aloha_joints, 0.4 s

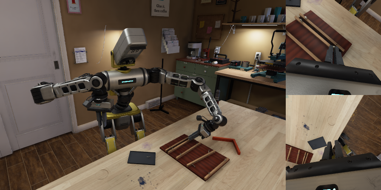R joints 97 55 -77 114 -79 105 96, 386 -224 256, 0 0 -100, -57 -82 0, 11. L joints 81 52 -111 66 -47 89 48, 396 305 41, -48 -49 -72, -71 71 -1, 6. Torso joints 367. Base. Camera 1121 -346 679, -85 38 -36, 41 91 0
[1.421, 0.911, -1.945, 1.151, -0.821, 1.555, 0.840, 0.06, 1.685, 0.964, -1.344, 1.994, -1.378, 1.835, 1.676, 0.10, 0.367, 0.000, 0.000, 0.000]

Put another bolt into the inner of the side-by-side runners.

[1.430, 0.923, -1.947, 1.174, -0.831, 1.547, 0.855, 0.00, 1.686, 0.964, -1.344, 1.993, -1.377, 1.835, 1.676, 0.10, 0.367, 0.000, 0.000, 0.000]
